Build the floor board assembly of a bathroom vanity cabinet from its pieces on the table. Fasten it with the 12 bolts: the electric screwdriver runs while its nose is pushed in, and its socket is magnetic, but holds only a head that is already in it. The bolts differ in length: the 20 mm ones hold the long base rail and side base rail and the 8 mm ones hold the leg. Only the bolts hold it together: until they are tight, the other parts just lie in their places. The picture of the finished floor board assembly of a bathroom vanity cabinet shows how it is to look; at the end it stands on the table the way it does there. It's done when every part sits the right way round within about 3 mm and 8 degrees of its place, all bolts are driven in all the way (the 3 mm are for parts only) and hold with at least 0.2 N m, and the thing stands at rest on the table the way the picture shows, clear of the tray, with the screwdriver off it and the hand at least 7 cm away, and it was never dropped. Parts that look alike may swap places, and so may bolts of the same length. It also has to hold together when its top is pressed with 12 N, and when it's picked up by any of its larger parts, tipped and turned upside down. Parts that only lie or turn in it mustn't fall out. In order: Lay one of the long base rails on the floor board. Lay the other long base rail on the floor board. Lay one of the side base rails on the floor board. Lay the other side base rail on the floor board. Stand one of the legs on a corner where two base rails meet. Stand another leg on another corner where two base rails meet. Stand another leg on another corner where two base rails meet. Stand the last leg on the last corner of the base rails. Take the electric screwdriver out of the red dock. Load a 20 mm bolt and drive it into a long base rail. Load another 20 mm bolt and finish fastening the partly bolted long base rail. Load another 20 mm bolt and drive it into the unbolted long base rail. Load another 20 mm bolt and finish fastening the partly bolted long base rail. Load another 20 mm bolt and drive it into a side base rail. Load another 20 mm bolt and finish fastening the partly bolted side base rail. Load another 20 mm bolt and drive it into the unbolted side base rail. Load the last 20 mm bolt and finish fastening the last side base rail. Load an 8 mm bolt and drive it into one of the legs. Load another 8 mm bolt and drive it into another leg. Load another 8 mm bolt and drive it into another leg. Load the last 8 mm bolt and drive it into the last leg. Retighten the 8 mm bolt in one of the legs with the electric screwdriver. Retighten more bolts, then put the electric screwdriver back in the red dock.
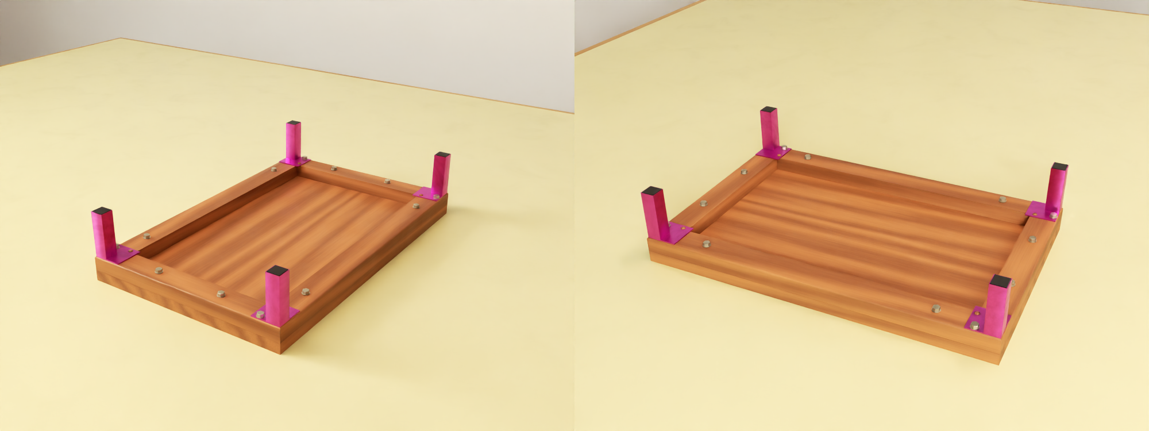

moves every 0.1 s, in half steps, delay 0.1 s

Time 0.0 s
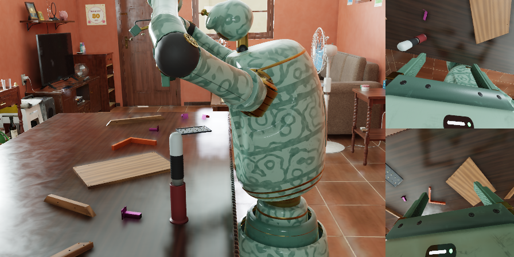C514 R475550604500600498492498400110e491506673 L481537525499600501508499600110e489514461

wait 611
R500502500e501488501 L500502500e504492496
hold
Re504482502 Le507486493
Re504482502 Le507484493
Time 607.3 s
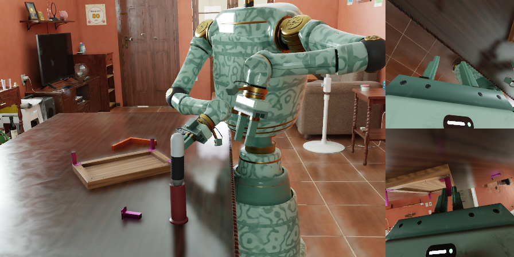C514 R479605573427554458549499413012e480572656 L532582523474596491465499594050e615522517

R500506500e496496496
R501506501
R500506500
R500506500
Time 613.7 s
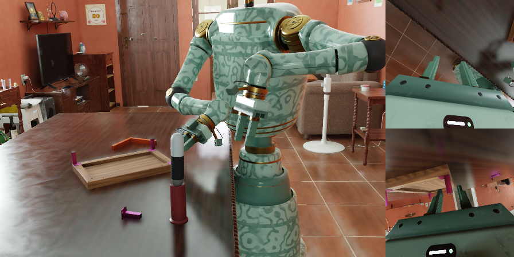C514 R479604573427554458550499413034e480572656 L532582523474596491465499594050e615522517

R501448501e502498496
R500452500500500500504
R499462499
R500478500
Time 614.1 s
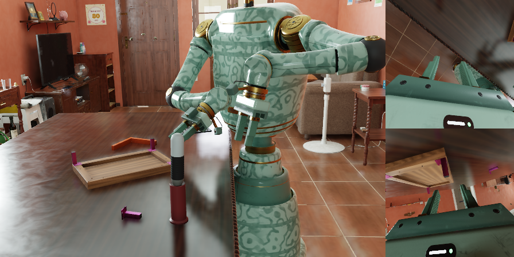C514 R479593573428554458550499413050e480571655 L532582523474596491465499594050e615521518

hold
hold
hold
hold
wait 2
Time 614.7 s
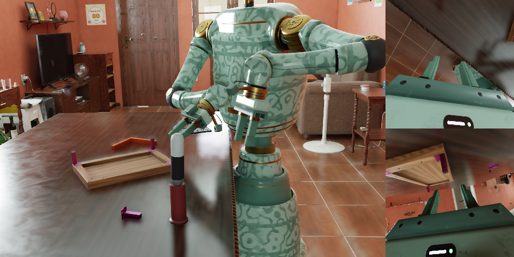C514 R479592573427554458550499413050e480572655 L532582523474596491465499594050e615522517

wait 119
R500500503501498501500
R500502503506494500500
R497504503511484501500
R494504503515472502500e451472509
R490506504521464502503
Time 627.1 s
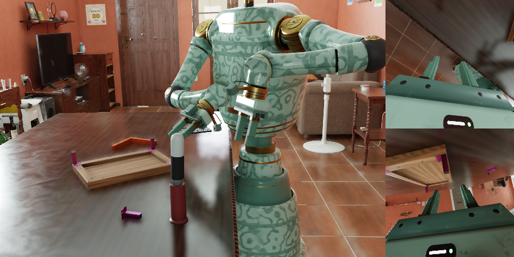C514 R479592573430556456555503417050e478571656 L532582523474596491465499594050e615522518

R488510505527456503500
R490512507530452503494e427442515
R490512507531450501500
R488512508532450503493
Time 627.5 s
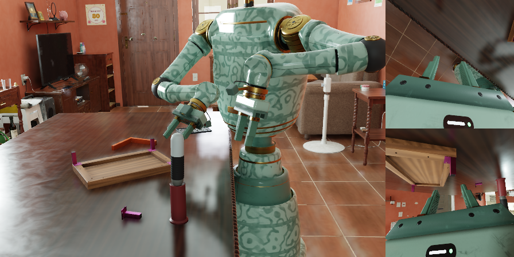C514 R476594574444563447578518440053e463560659 L532582523474596491465499594050e615522518

R488510511532450503500
R490510509531450501500
R488510511531450501500
R488510511531450501500e467442508
